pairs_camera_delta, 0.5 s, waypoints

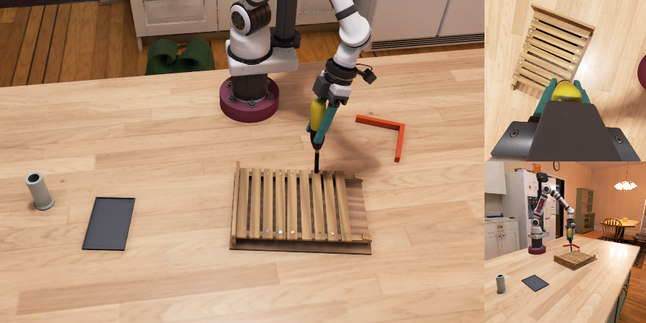R 167 -66 1192, -27 80 53, -28 -59 75, 34. Camera 995, 0 -68 -74

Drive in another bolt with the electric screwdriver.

position x=+0 y=+4 z=+3 rotation rx=+0.5 ry=-0.3 rz=+0.2 grip=-10
